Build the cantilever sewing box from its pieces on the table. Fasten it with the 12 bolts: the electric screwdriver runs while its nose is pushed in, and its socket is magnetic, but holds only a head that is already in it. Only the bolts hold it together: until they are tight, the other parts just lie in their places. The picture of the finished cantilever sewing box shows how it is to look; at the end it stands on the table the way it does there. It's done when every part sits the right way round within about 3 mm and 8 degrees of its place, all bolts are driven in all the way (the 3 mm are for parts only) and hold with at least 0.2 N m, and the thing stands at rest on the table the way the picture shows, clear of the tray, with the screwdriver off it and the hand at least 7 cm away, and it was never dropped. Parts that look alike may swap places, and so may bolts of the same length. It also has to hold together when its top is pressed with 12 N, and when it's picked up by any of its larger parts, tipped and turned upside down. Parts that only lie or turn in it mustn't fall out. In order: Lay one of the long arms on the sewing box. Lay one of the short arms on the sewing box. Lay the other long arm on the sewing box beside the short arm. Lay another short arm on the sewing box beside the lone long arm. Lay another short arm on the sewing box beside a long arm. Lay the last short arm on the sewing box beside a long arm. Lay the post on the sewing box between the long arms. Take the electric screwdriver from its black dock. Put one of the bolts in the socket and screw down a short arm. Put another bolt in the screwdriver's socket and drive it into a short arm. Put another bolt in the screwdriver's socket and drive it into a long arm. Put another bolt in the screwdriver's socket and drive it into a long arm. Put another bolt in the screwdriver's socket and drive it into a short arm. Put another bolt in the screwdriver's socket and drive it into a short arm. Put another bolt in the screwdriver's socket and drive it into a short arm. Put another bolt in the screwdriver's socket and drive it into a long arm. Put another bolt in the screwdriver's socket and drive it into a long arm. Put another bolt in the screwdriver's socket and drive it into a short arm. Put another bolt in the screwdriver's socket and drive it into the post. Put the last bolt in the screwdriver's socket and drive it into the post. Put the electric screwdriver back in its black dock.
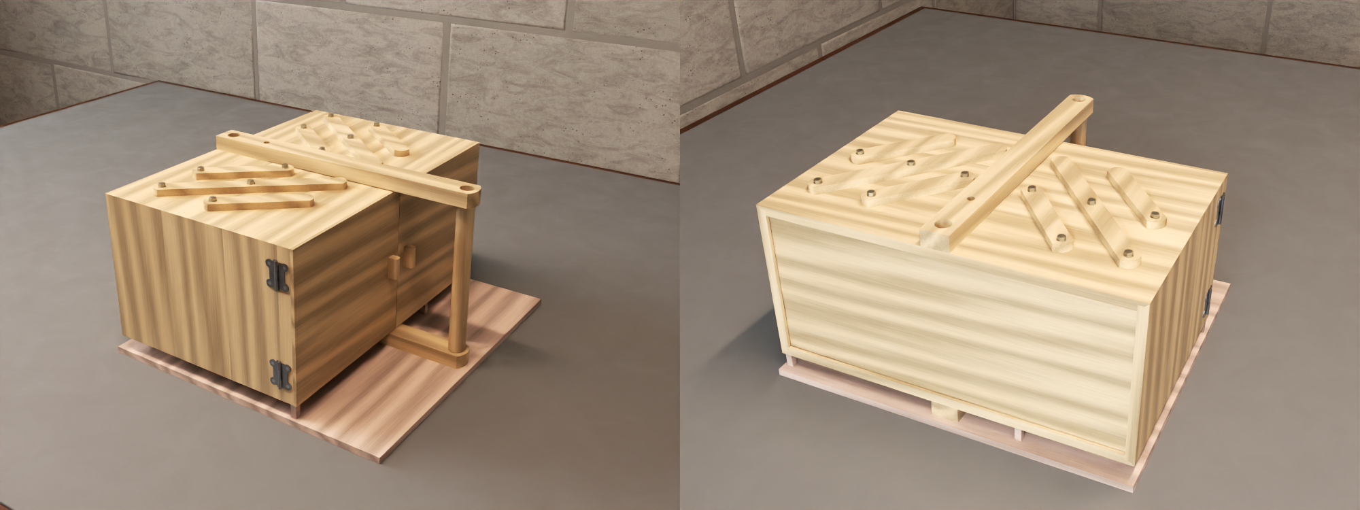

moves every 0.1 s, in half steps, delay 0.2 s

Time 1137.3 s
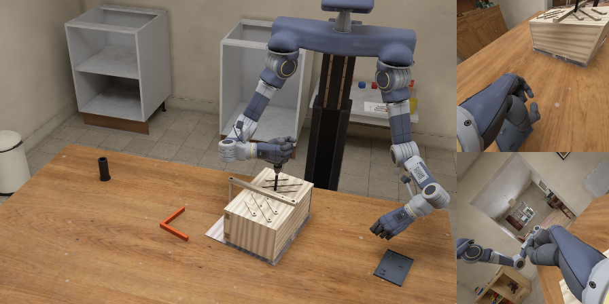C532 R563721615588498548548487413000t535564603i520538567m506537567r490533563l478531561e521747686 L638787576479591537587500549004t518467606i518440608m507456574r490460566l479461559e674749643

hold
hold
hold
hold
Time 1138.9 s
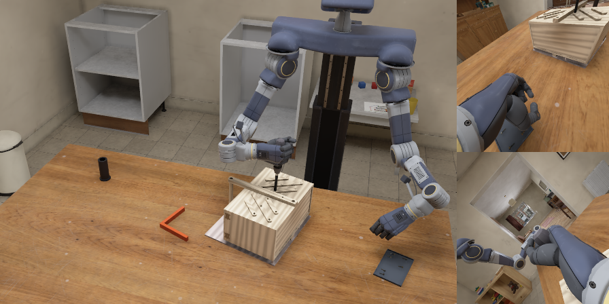C532 R563721615587497549548487413000t535564603i520538567m506537567r491533563l478531560e521747686 L638787576479591537587500549004t518467606i518440608m507456574r490460566l479461559e674749643

hold
hold
hold
Ri500507492
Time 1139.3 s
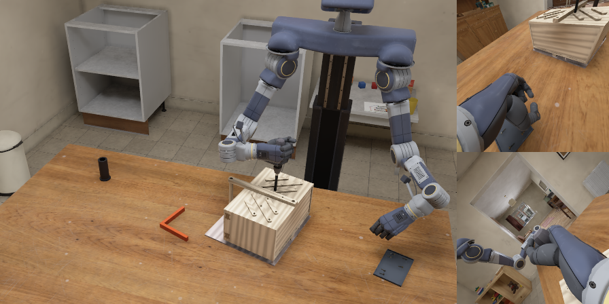C532 R563721615587497548548487413000t535564603i520538567m505537567r491533563l478531560e522747686 L638787576479591537587500549004t518467606i518440608m507456574r490460566l479461559e674749643

hold
hold
Rm500507493
Rr498510491
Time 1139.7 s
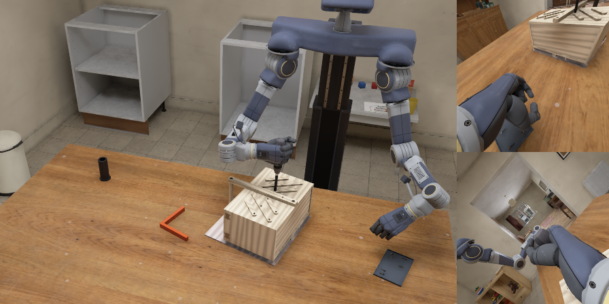C532 R563721615587497549548487413000t535564603i520538567m505537567r491533563l478531560e522747686 L638787576479591537587500549004t518467606i518440608m507456574r490460566l479461559e674749643

hold
hold
hold
Rl499511487
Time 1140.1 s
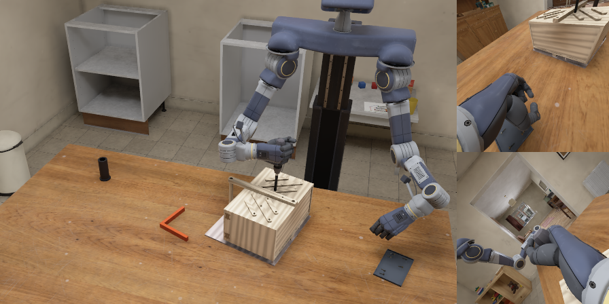C532 R563721615587497549548487413000t535564603i520538567m505537567r490533563l478531560e522747686 L638787576479591537587500549004t518467606i518440608m507456574r490460566l479461559e674749643

Ri501507492
hold
Rr499510490
hold
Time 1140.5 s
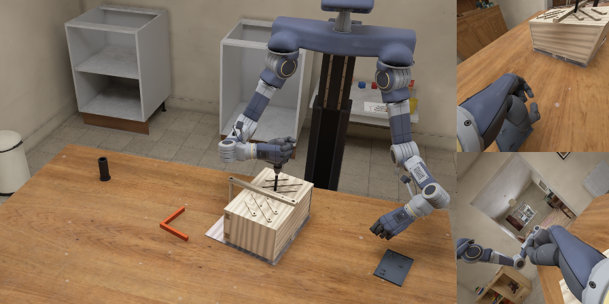C532 R563721615587497549548487413000t535564603i520538567m505537567r490533563l478531561e521747686 L638787576479591537587500549004t518467606i518440608m507456574r490460566l479461559e674749643

hold
hold
hold
hold
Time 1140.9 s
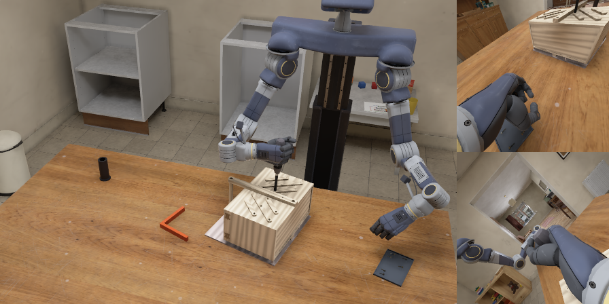C532 R563721615587497548548487413000t535564603i520538567m505537567r491533563l478531561e521747686 L638787576479591537587500549004t518467606i518440608m507456574r490460566l479461559e674749643

hold
hold
hold
hold
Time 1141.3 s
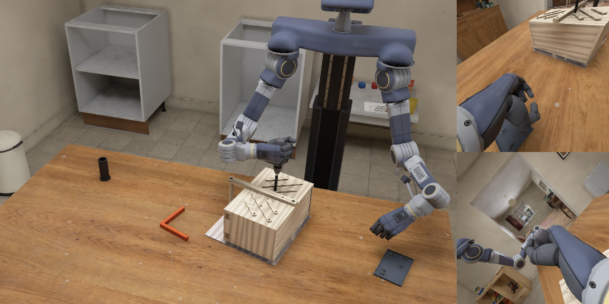C532 R563721615587497548548487413000t535564603i520538567m505537567r491533563l478531561e521747686 L638787576479591537587500549004t518467606i518440608m507456574r490460566l479461559e674749643

hold
hold
hold
Rm500507492
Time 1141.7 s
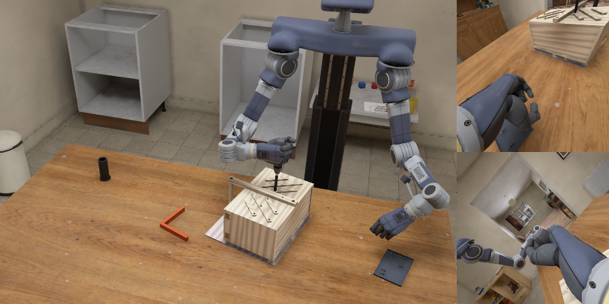C532 R563721615587497548548487413000t535564603i520538567m505537567r491533563l478531561e521747686 L638787576479591537587500549004t518467606i518440608m507456574r490460566l479461559e674749643

hold
hold
hold
hold
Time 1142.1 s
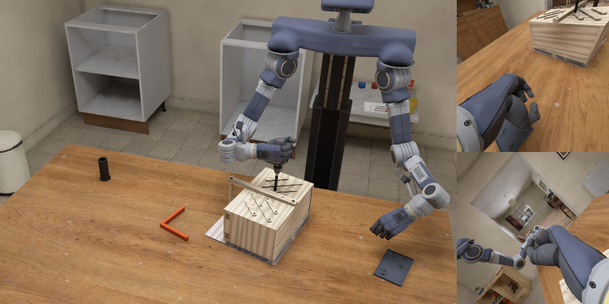C532 R563721615587497548548487413000t535564603i520538567m506537567r491533563l478531561e521747686 L638787576479591537587500549004t518467606i518440608m507456574r490460566l479461559e674749643

hold
Rl499510486
hold
hold
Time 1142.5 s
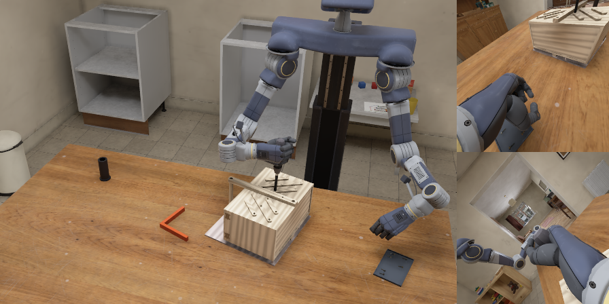C532 R563721615587497548548487413000t535564603i520538567m506537567r491533563l478531561e521747686 L638787576479591537587500549004t518467606i518440608m507456574r490460566l479461559e674749643

hold
hold
hold
hold
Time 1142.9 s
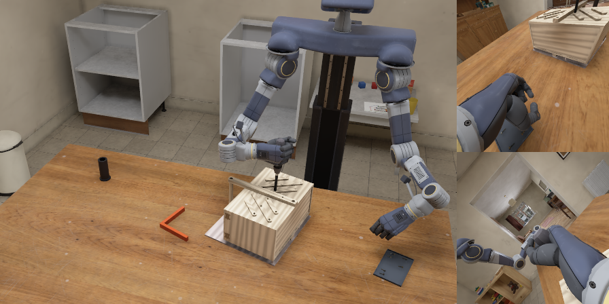C532 R563721615587497548548487413000t535564603i520538567m506537567r491533563l478531561e521747686 L638787576479591537587500549004t518467606i518440608m507456574r490460566l479461559e674749643

hold
Rm500507493
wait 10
Ri501506491
hold
hold
hold
hold
